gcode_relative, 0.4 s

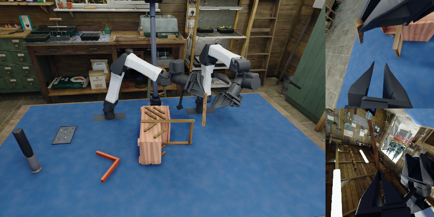R 392 169 309, 82 56 11, -41 71 -57, 6. L 378 232 247, 40 -60 -69, -87 0 -50, 28. Camera 1113 -134 744, -82 14 -55, 15 99 2

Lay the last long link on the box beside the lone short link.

T1 G91 G1 X-6.4 Y12.7 Z-17.8 A22.3 B8.9 C-6.7 S0.0
T2 G91 G1 X10.2 Y-0.5 Z-5.0 A-0.5 B-0.3 C1.1 S28.0
